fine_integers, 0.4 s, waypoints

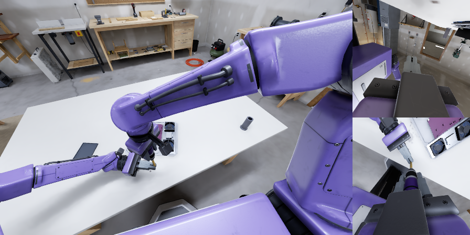R 325 35 261, 0 0 -100, 78 -63 0, 32. L 329 44 110, -33 -95 0, 95 -33 0, 3. Base. Camera 126 -17 659, 64 -15 -75, -22 -97 0
32524,3452,26073,-28353,-13514,-35,3216,32892,4371,10967,14524,10304,-14460,259,0,0,0

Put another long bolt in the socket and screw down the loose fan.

32487,3412,26109,-28358,-13521,-31,13,32954,4489,10754,14509,10294,-14465,959,-1,2,0
